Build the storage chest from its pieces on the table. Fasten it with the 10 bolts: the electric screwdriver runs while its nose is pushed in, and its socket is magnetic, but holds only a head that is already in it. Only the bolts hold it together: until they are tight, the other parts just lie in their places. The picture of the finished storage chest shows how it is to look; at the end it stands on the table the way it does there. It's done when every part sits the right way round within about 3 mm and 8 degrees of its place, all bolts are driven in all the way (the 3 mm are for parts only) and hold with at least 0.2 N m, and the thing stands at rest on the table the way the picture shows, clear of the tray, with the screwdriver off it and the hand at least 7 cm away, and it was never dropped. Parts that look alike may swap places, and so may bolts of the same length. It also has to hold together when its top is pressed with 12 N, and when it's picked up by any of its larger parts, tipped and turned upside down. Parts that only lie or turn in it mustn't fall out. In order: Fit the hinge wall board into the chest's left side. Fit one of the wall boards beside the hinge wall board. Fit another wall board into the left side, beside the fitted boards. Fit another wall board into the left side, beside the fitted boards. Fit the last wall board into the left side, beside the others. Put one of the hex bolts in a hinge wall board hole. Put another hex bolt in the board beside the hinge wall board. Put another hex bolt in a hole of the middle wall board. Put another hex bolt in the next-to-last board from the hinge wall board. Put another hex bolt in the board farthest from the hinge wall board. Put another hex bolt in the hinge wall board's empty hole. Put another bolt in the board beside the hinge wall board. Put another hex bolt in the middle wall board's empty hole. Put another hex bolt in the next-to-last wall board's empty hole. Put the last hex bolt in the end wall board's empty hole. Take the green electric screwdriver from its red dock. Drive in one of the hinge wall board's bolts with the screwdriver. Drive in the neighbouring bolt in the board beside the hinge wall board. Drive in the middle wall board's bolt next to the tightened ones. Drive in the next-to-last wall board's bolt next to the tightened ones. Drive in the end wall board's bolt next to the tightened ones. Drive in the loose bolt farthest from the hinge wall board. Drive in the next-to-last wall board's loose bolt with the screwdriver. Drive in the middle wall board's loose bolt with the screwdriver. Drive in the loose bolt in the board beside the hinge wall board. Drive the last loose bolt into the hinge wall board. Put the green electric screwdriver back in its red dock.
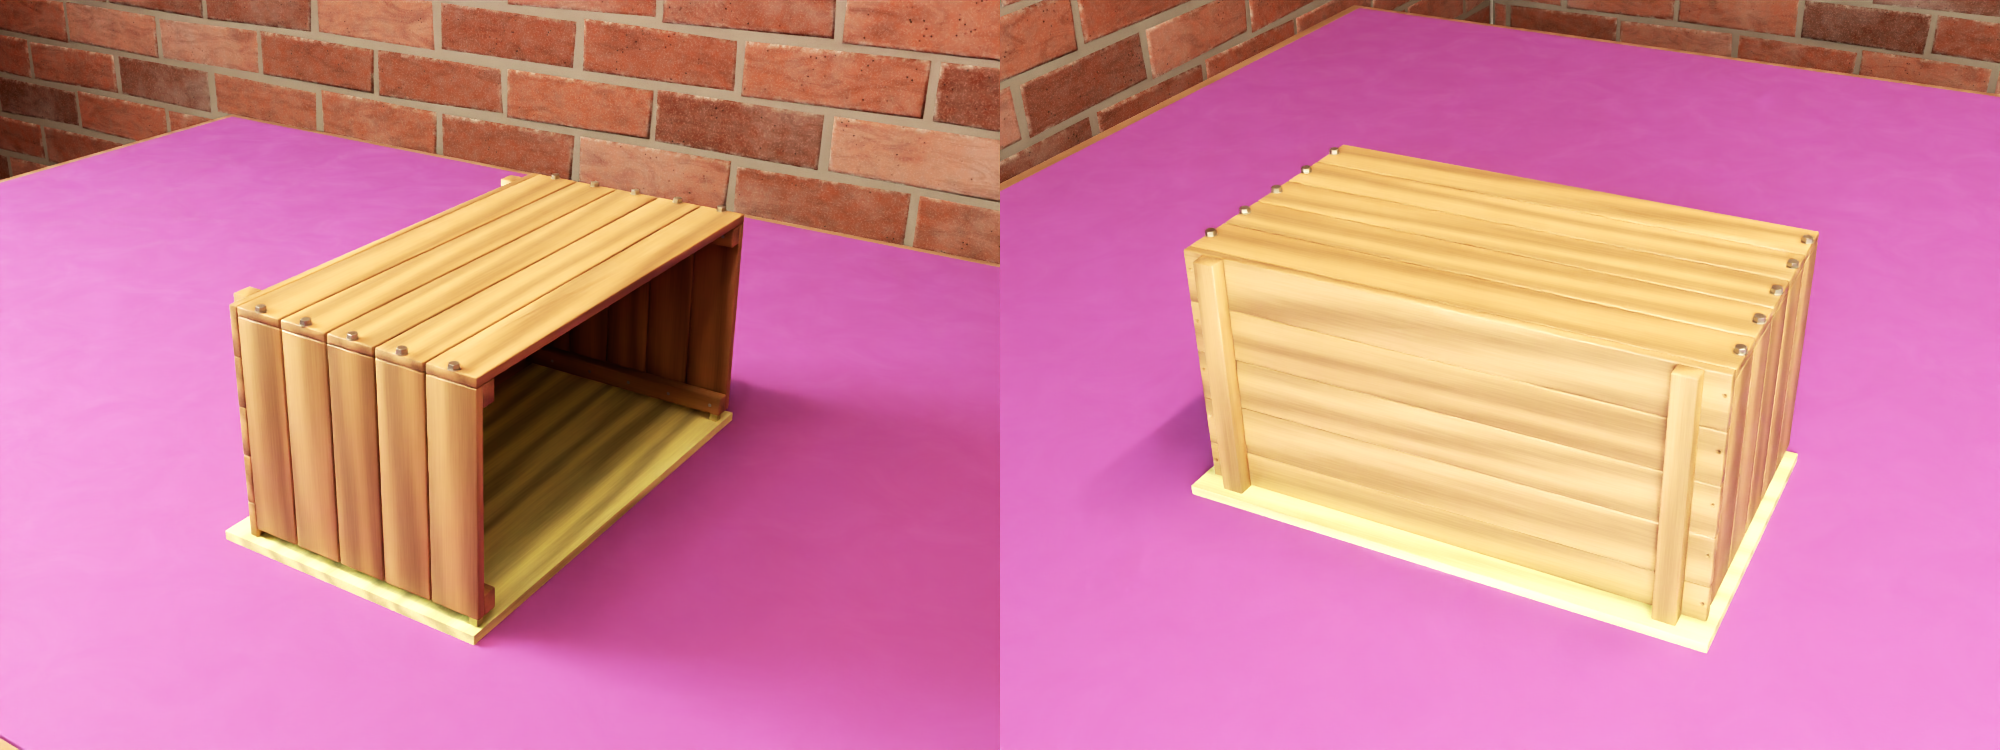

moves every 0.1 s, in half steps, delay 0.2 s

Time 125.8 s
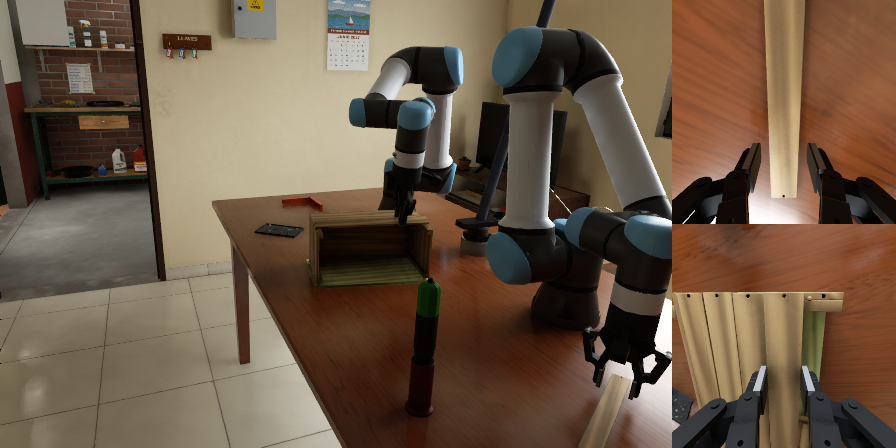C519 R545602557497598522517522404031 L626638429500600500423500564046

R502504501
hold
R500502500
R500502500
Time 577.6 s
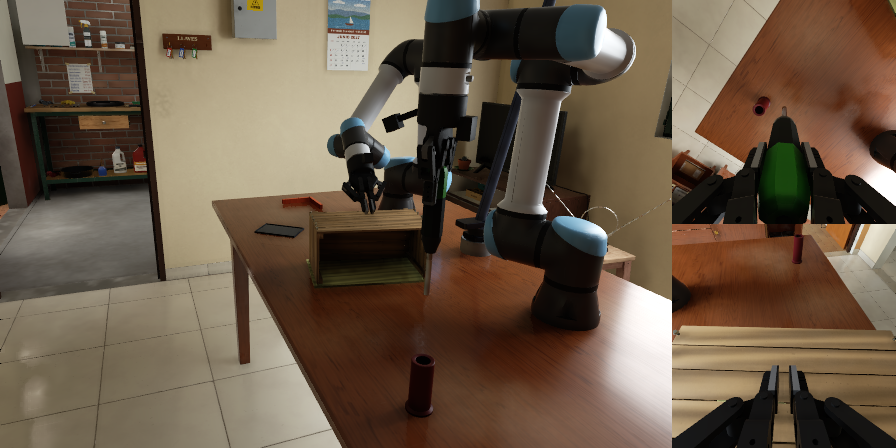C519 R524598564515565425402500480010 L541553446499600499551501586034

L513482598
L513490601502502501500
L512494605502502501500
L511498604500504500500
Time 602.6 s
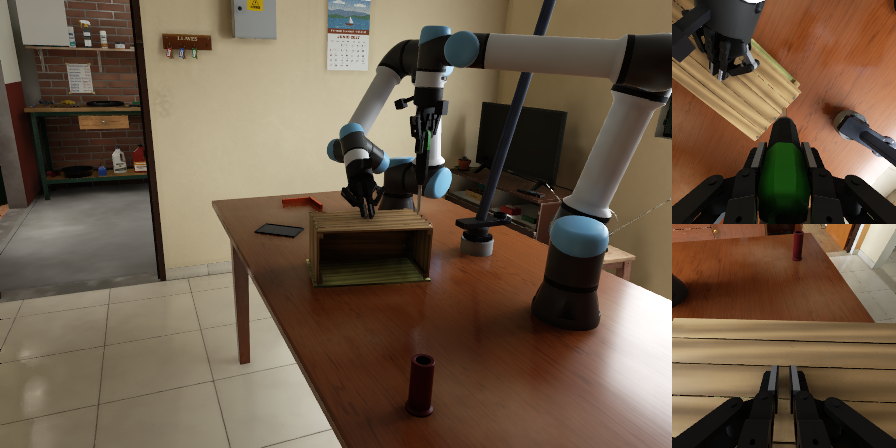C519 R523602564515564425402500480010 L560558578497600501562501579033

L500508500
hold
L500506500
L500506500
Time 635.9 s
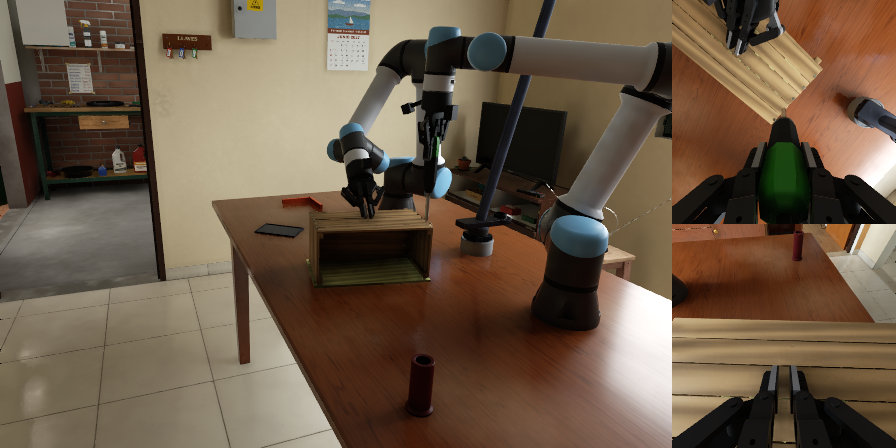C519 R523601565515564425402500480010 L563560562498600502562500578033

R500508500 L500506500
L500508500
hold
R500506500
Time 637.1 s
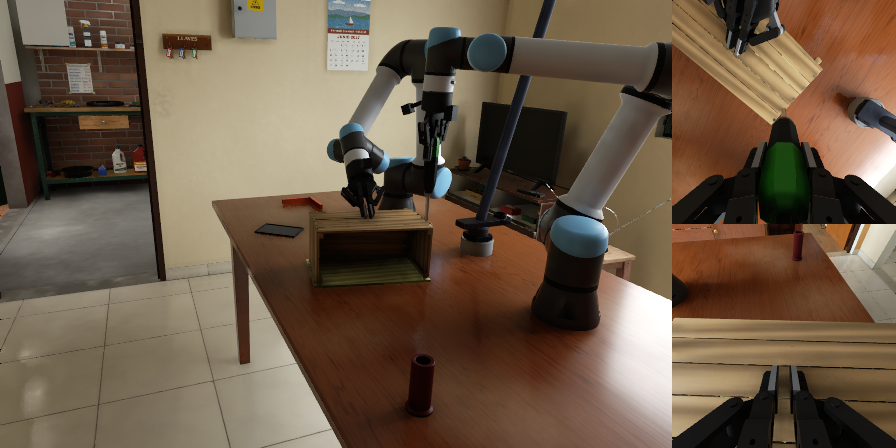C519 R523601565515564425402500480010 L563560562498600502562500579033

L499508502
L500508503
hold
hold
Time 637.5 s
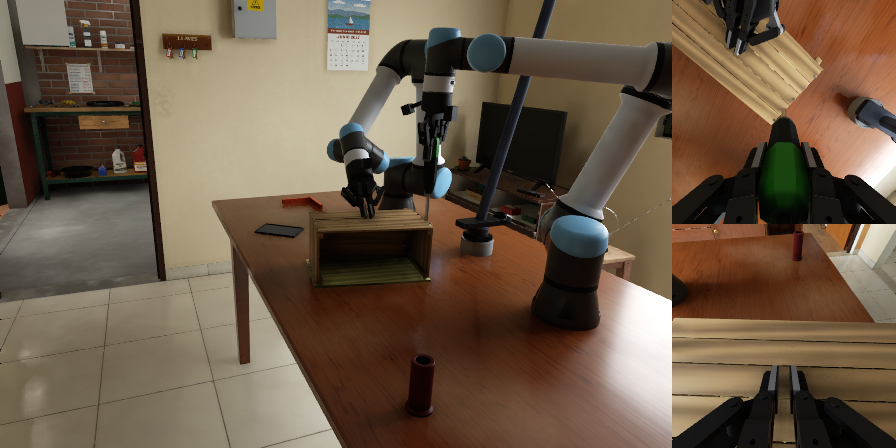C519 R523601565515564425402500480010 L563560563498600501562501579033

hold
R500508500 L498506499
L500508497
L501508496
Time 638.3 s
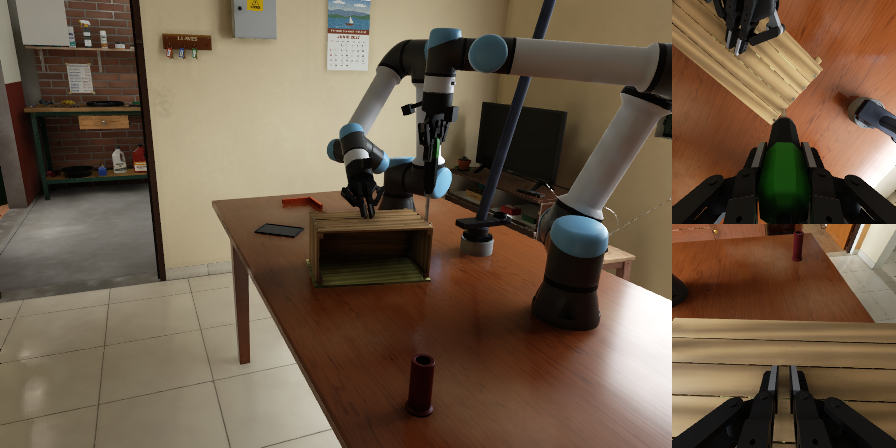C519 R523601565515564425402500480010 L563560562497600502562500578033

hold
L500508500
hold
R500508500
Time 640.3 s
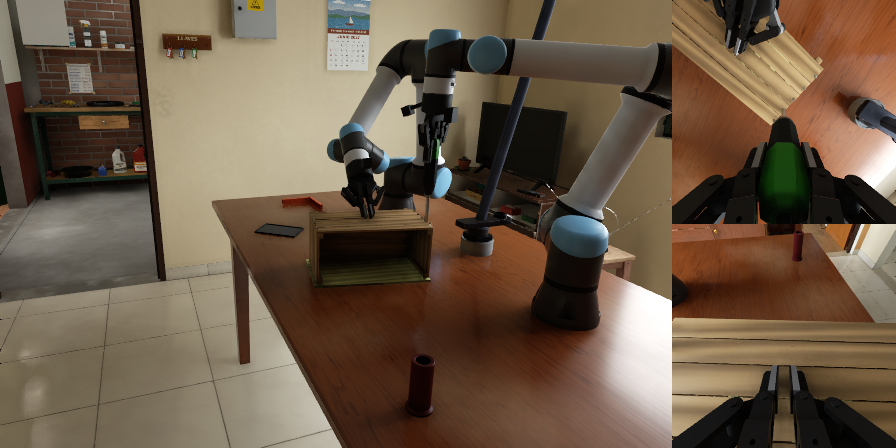C519 R523601565515564425402500480010 L563561562498600502562500579033

hold
R500508500
hold
hold
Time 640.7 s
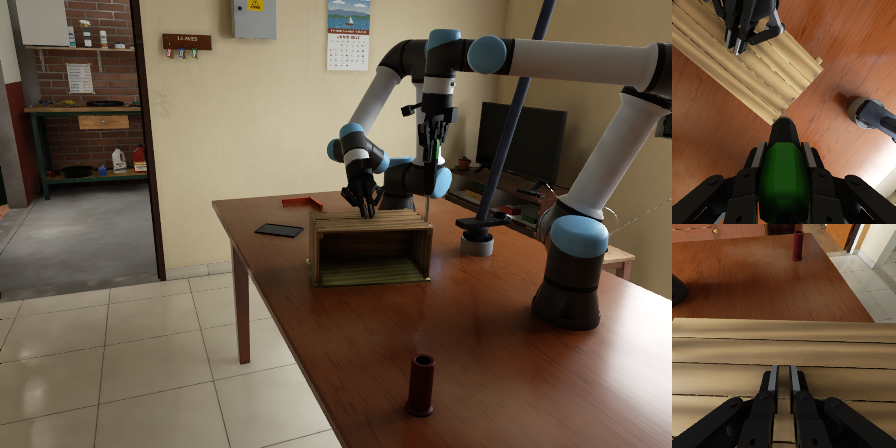C519 R523601565515564425402500480010 L563561562498600502562500579033

R500506500
hold
hold
hold
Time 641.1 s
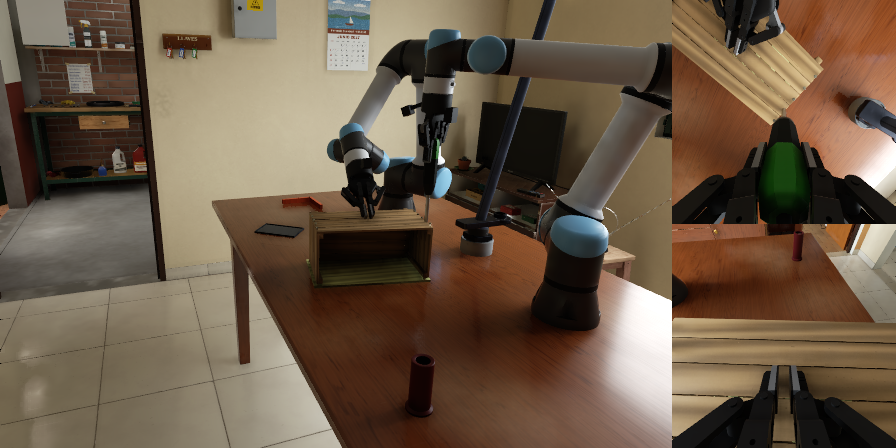C519 R523601565515564425402500480010 L563561562498600502562500579033

hold
R500508500
hold
R500506500
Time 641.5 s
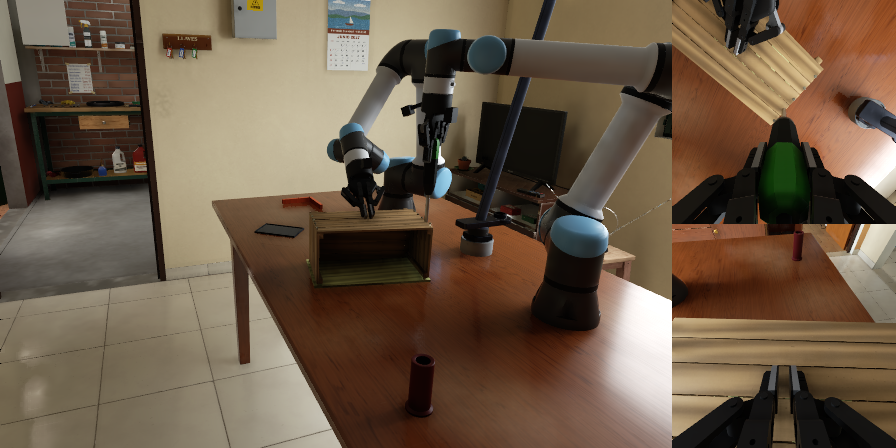C519 R523601565515564425402500480010 L563561562498600502562500579033

hold
hold
hold
R500508500
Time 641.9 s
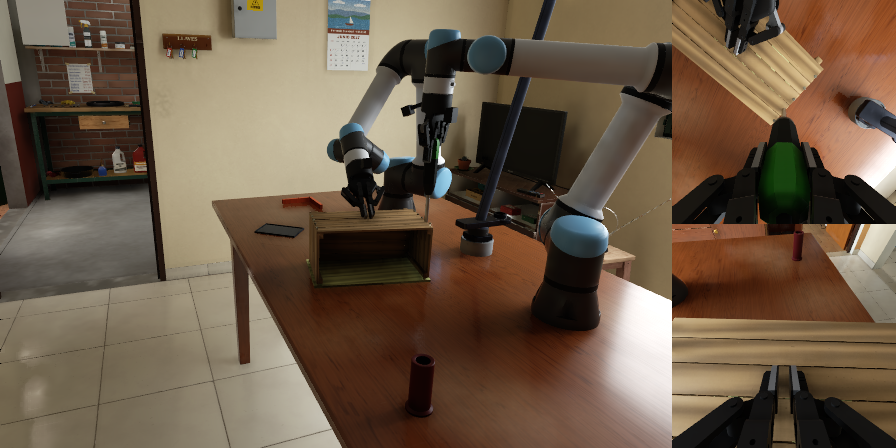C519 R523601565515564425402500480010 L563561562498600502562500579033

hold
R500506500
hold
hold
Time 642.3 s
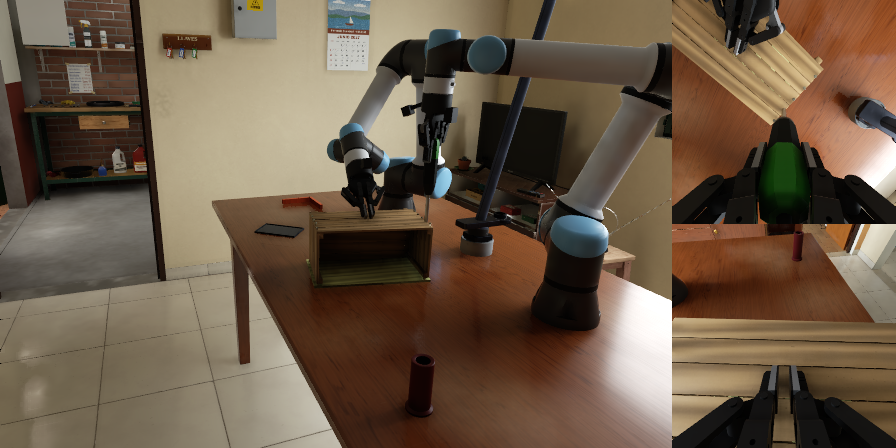C519 R523601565515564425402500480010 L563561562498600502562500579033

hold
R500508500
hold
R500506500
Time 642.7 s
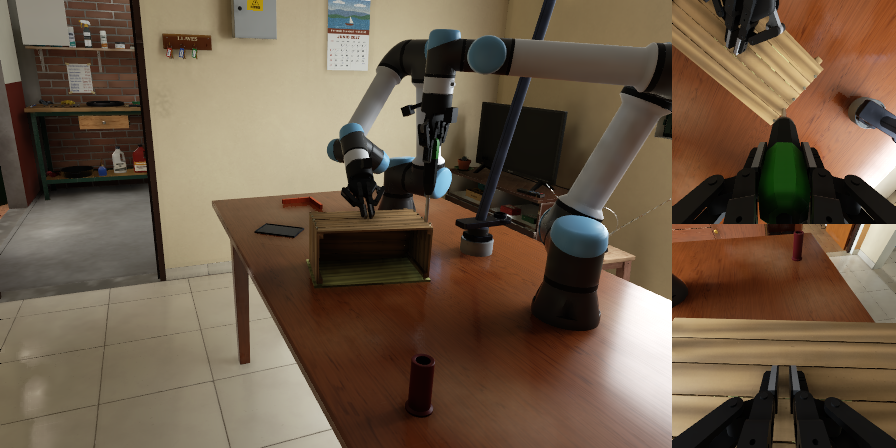C519 R523601565515564425402500480010 L563561562498600502562500579033

hold
hold
L501504498
L501498498
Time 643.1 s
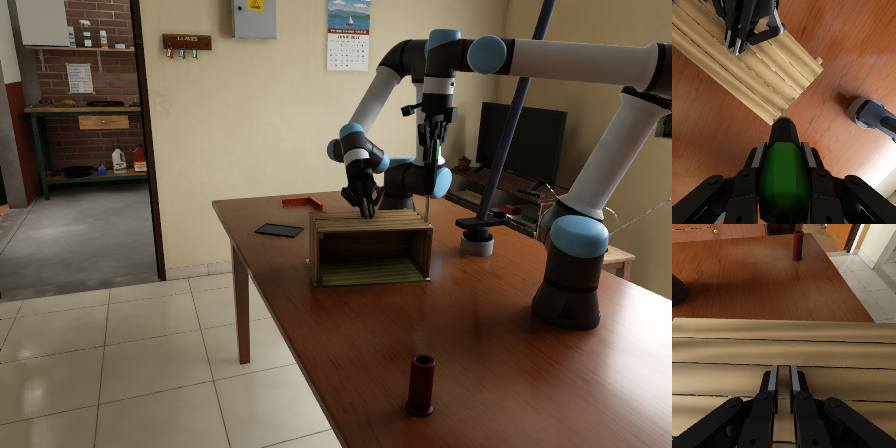C519 R523601565515564425402500480010 L563561562498600502562500579033

R500508500 L500488500
L498482499
L499476492
R500506500 L500476484
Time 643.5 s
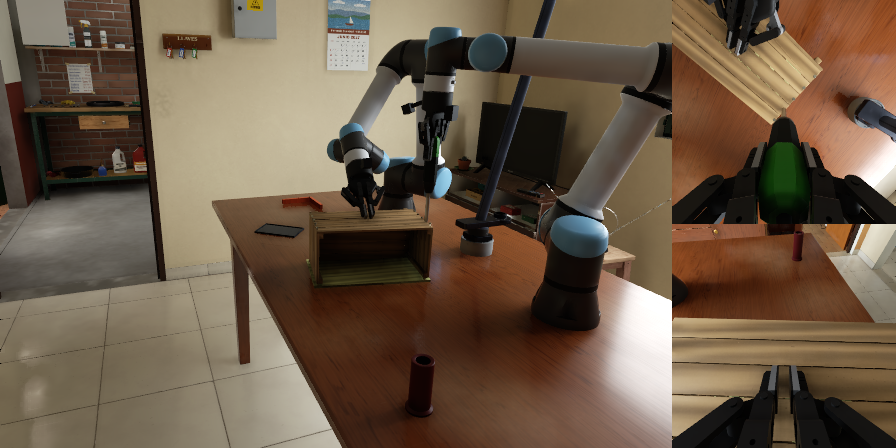C519 R523601565515564425402500480010 L563558562497600502562500578033

L504486477501500498500
L506494468
L505498470
L504498477
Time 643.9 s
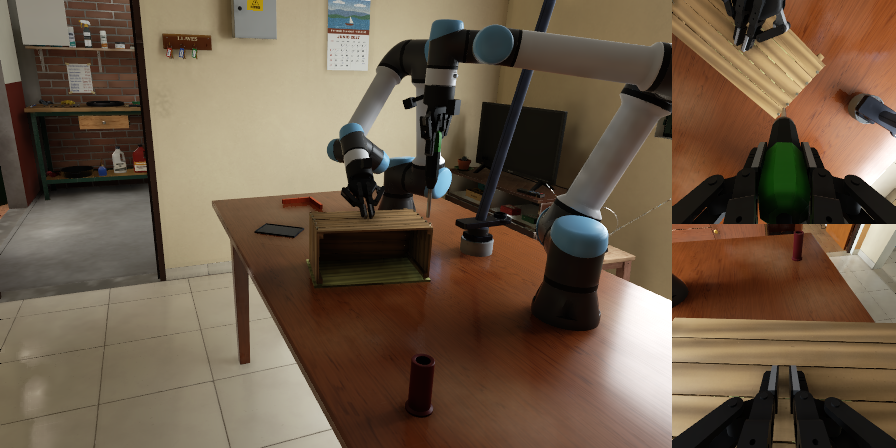C519 R523601565515564425402500480010 L563556557498600502562499578033

L502498489
R500508500
hold
hold
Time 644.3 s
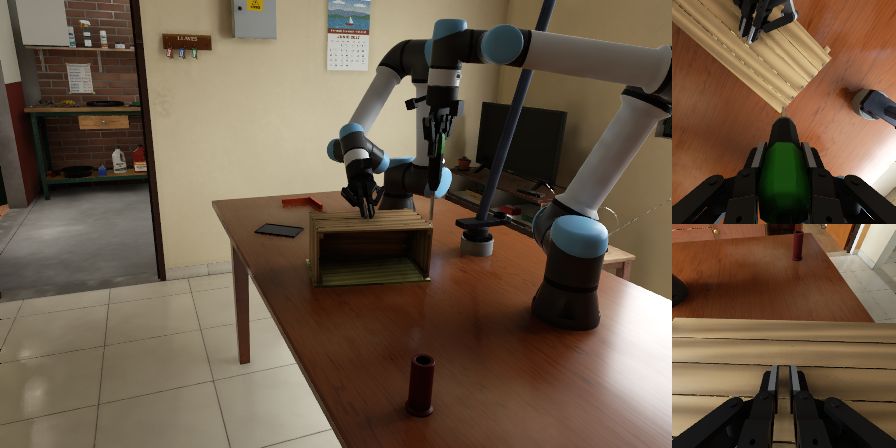C519 R523601565515564425402500480010 L564556554498600502562500578033

R500506500
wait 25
R500508500 L500500500
L500504500
R500506500 L500508500
L498508499
L500508497
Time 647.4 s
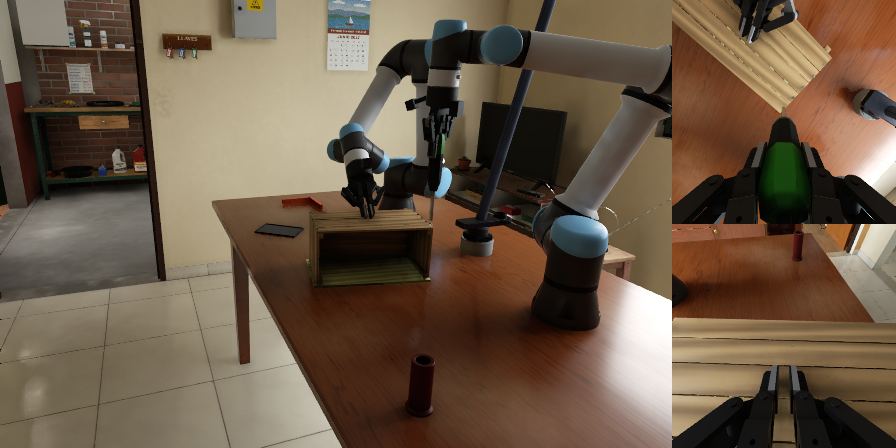C519 R523601565515564425402500480010 L564557554498600502562500578033

L501508498
L502508501
L500508500
R500508500
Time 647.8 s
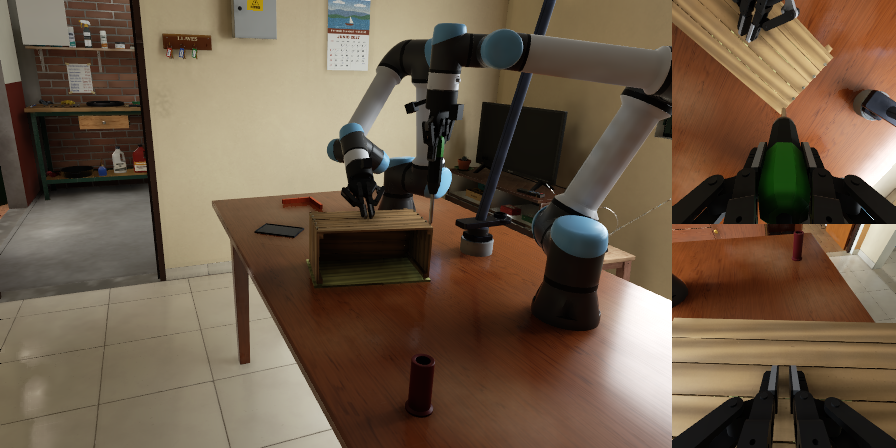C519 R523601565515564425402500480010 L564559554498600503562499578033

L501506498
L500506500
R500506500 L500506500
hold
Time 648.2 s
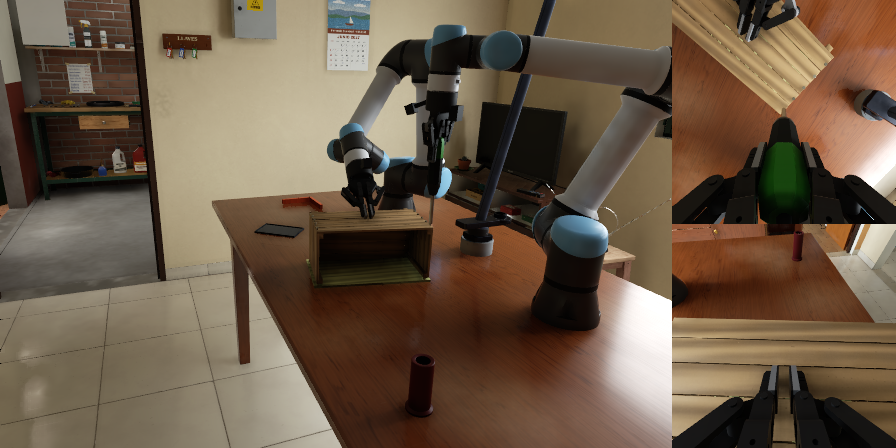C519 R523601565515564425402500480010 L564559554498600502562500578033

L500506500
hold
L500506500
hold
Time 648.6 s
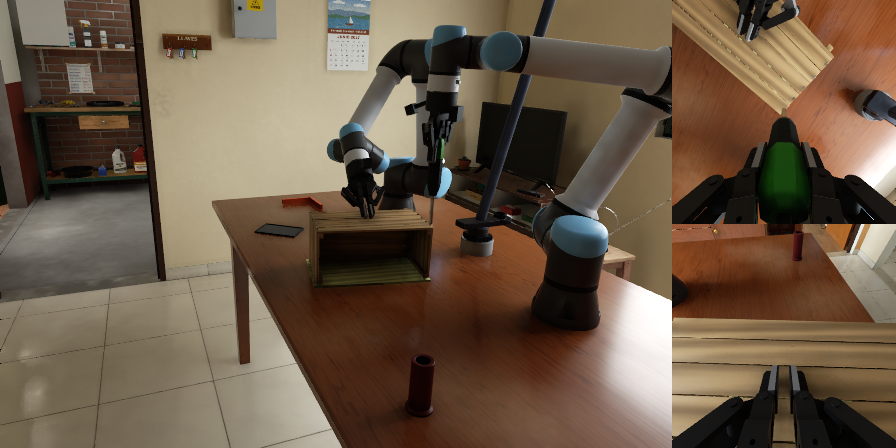C519 R523601565515564425402500480010 L564560554498600502562500578033

R500508500 L500508500
hold
hold
R500506500
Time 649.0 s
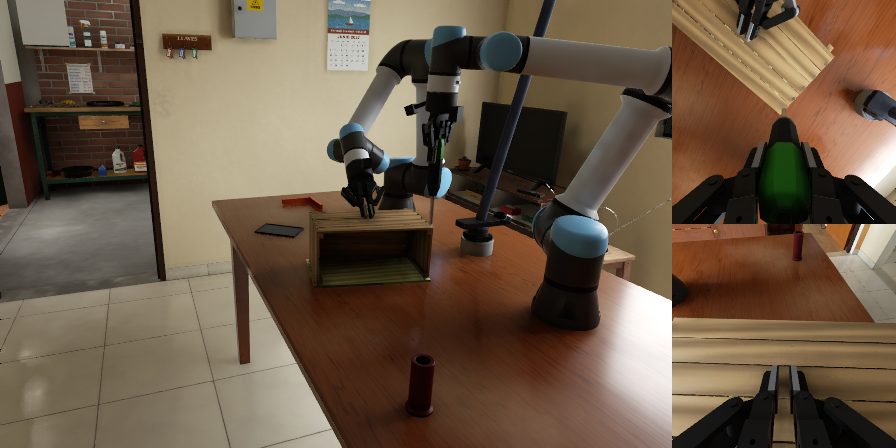C519 R523601565515564425402500480010 L564560554498600502562499578033

hold
hold
L500508500
hold
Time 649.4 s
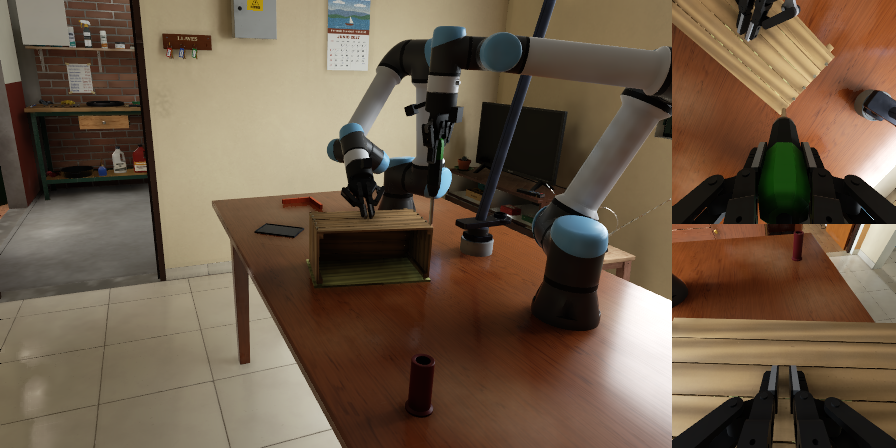C519 R523601565515564425402500480010 L564560554498600502562499578033

hold
R500508500
hold
hold
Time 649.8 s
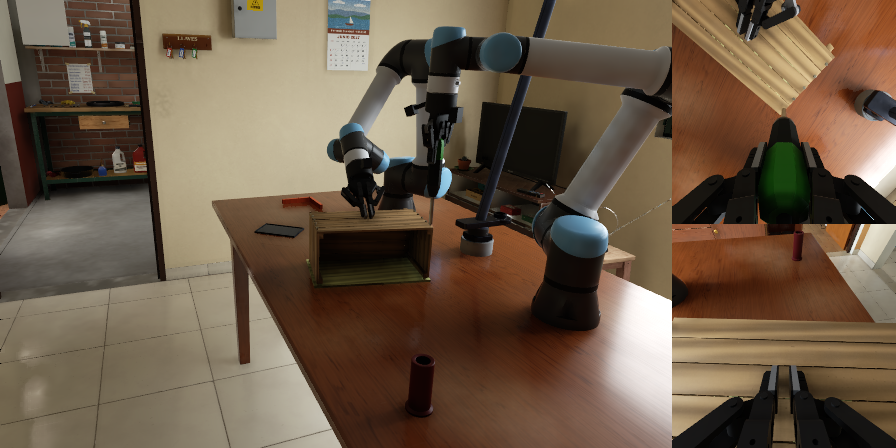C519 R523601565515564425402500480010 L564560554498600502562499578033

R500506500 L500508500
hold
hold
hold
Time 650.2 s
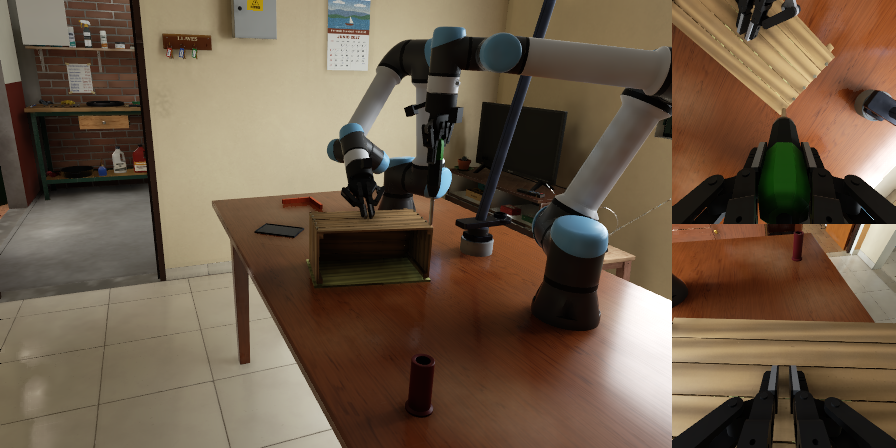C519 R523601565515564425402500480010 L564560554498600502562499578033

hold
hold
R500508500 L500508500
hold
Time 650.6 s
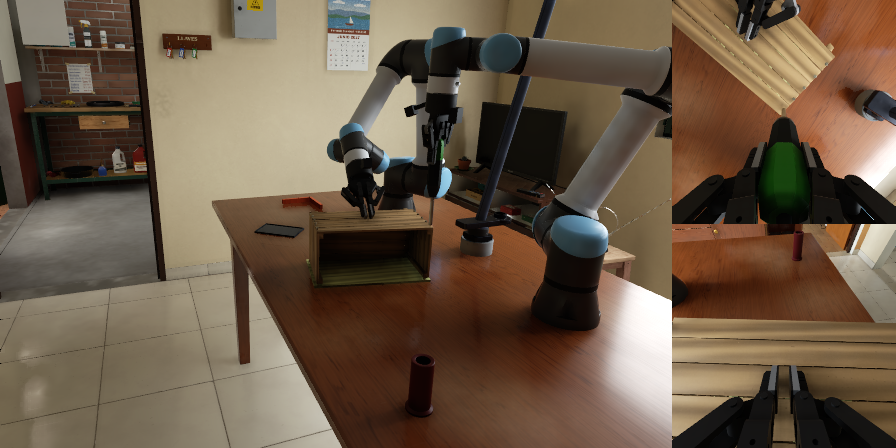C519 R523601565515564425402500480010 L564560554498600502562499578033

hold
R500506500
hold
hold
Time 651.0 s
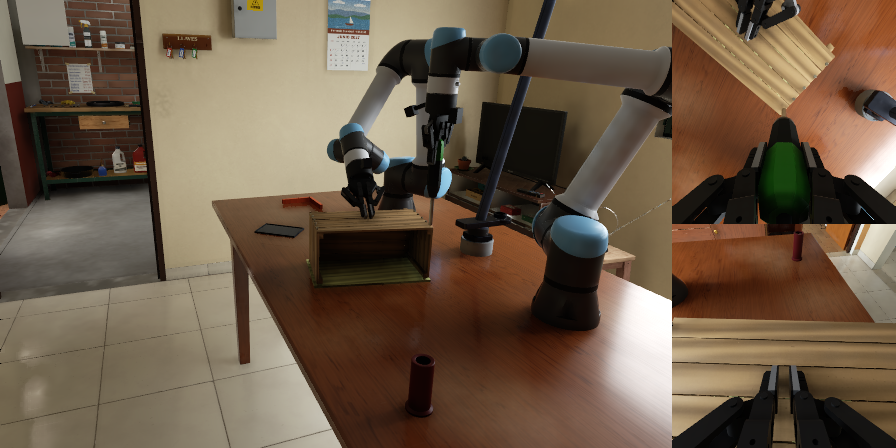C519 R523601565515564425402500480010 L564561554498600502562499578033

L500508500
hold
hold
R500508500
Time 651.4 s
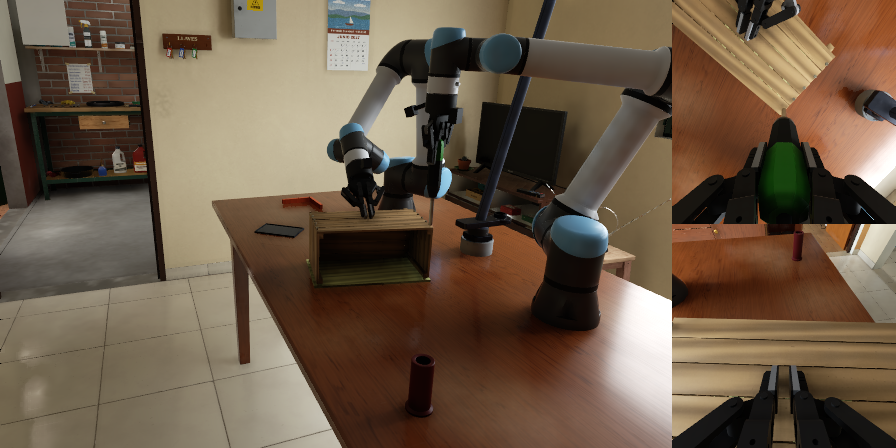C519 R523601565515564425402500480010 L564561554498600502562499578033

hold
hold
R500506500 L500508500
hold
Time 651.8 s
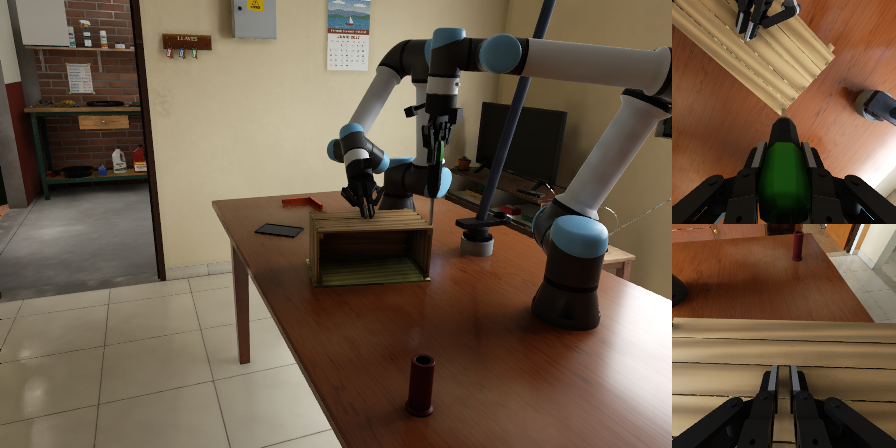C519 R523601565515564425402500480010 L564561554498600502562499578033

hold
hold
hold
hold
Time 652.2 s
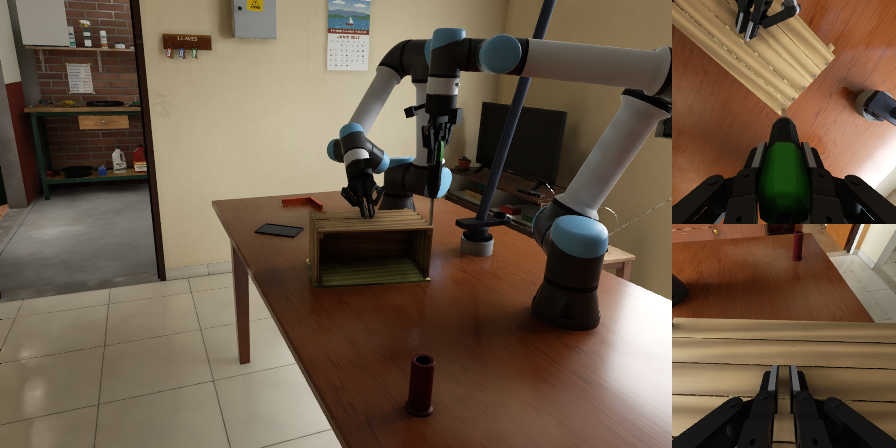C519 R523601565515564425402500480010 L564561554498600502562499578033

R500508500
hold
hold
R500506500
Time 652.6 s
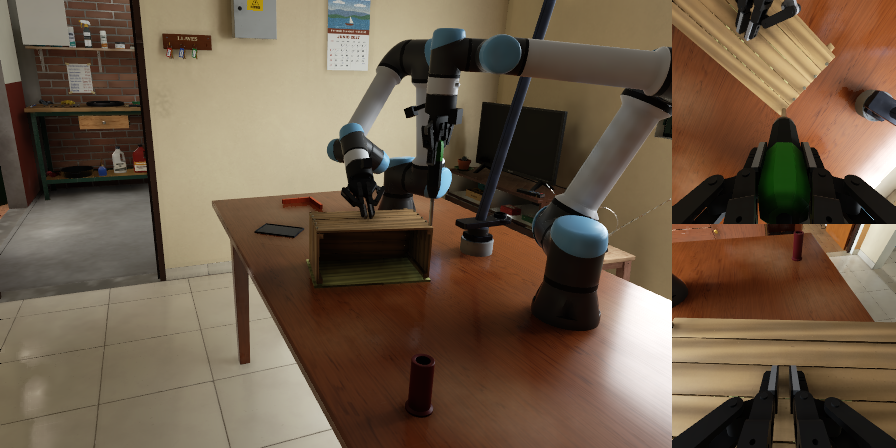C519 R523601565515564425402500480010 L564561554498600502562499579033

hold
hold
hold
L501508498
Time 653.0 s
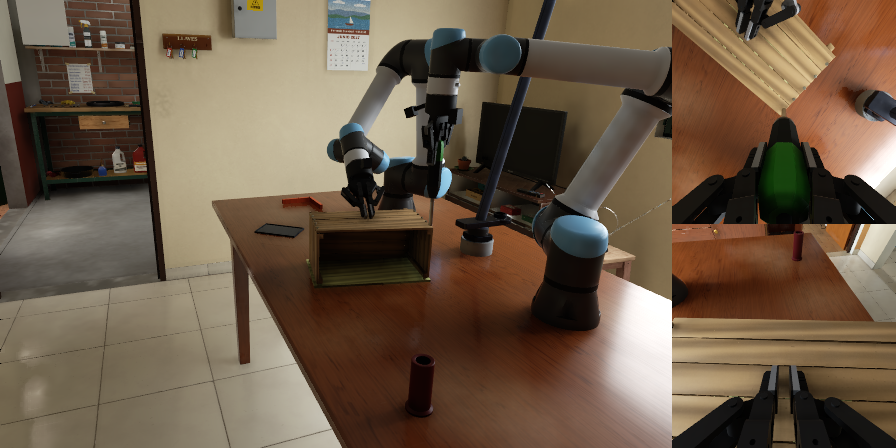C519 R523601565515564425402500480010 L564561554498600502562499579033

hold
R500508500
hold
hold
L500508500
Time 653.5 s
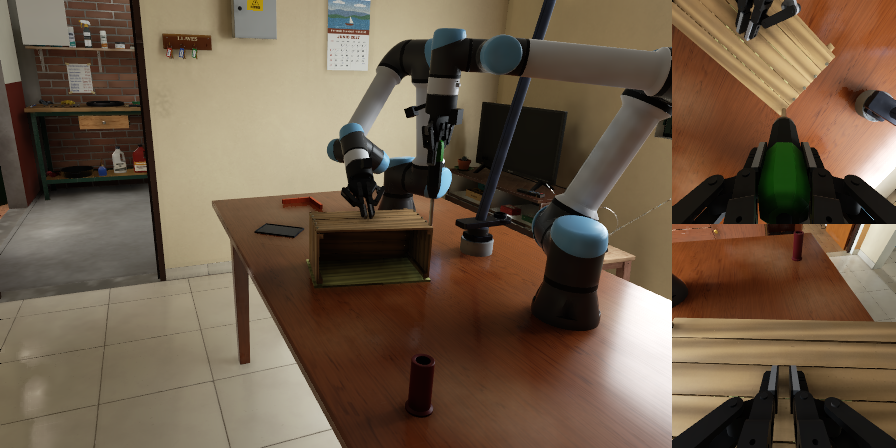C519 R523601565515564425402500480010 L564561554498600502562499579033

R500506500
hold
hold
hold
hold
R500508500
hold
R500506500
hold
hold
hold
hold
R500508500
hold
R500506500
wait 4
R500508500
hold
R500506500
hold
hold
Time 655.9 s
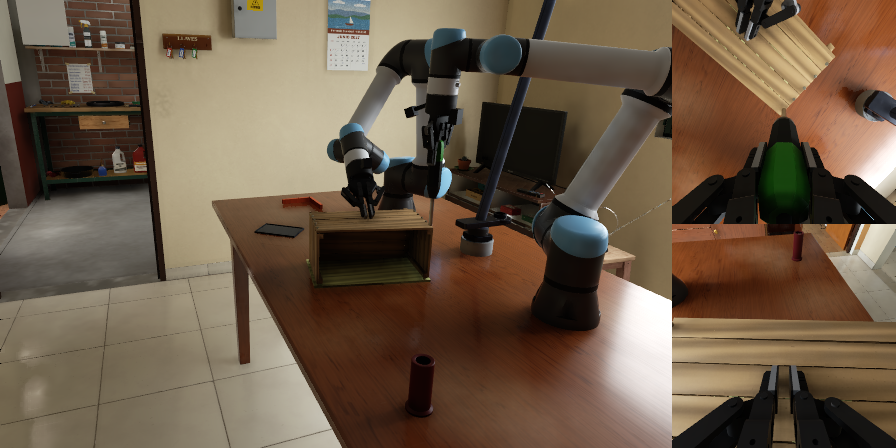C519 R523601565515564425402500480010 L564561554498600502562499578033

hold
hold
R500508500
hold
R500506500
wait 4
R500508500
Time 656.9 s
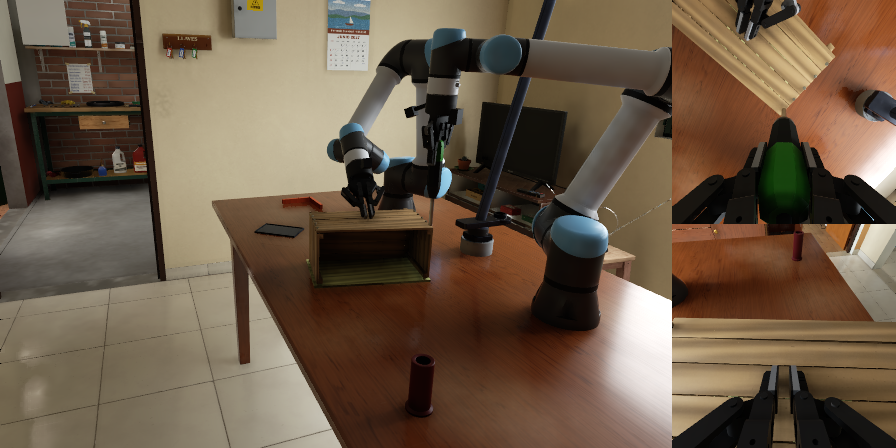C519 R523601565515564425402500480010 L564561554498600502562499578033

hold
R500506500
hold
hold
hold
R500508500
hold
R500506500
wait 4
R500508500
hold
R500506500
hold
hold
hold
R500508500
hold
R500506500
hold
hold
hold
R500508500
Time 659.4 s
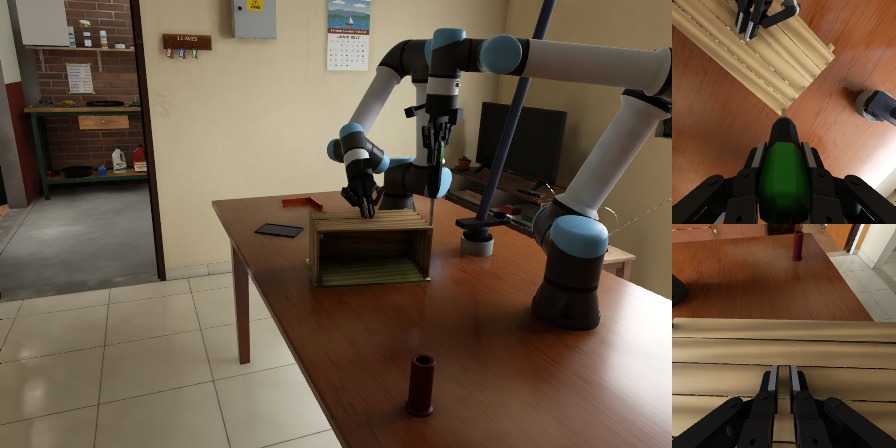C519 R523601565515564425402500480010 L564561554498600502562499578033

L500506500
L500500500
R500506500 L498490499
L494480498
L484472497
L466464494
L447472491
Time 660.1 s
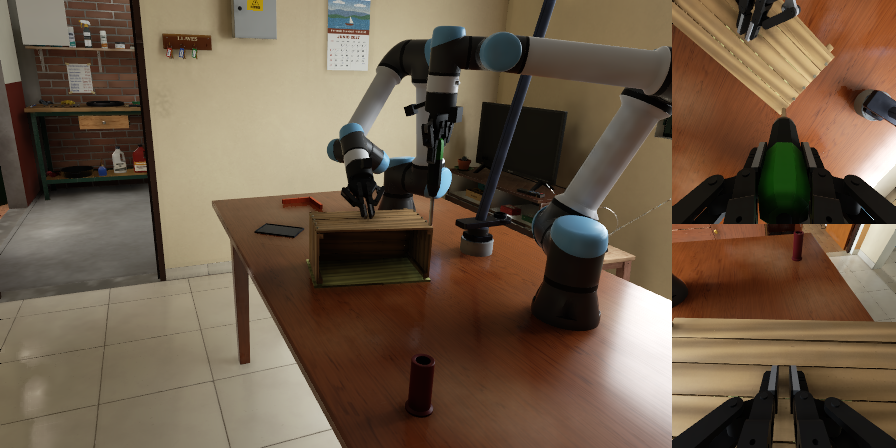C519 R523601565515564425402500480010 L563558554498600502562499578033

L425480489
L412490485502502501500
L404494483
L401496481
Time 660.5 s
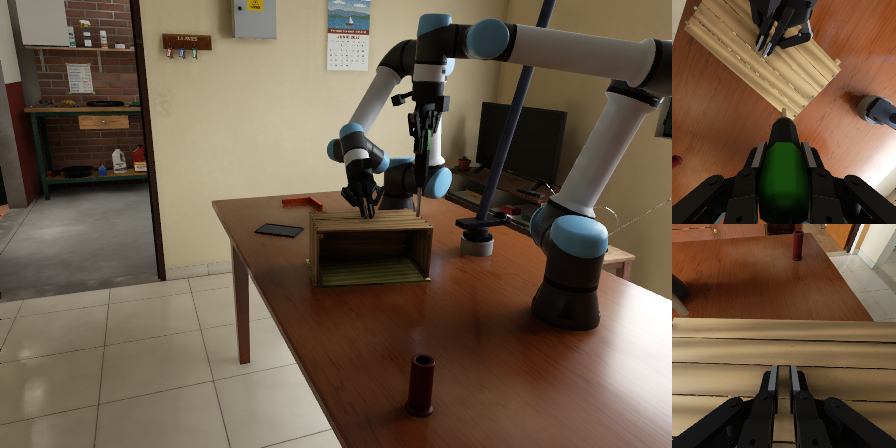C519 R523601565515564425402500480010 L547553551498600503562499578033

L401496481
L399496482
L398498484
L398500484
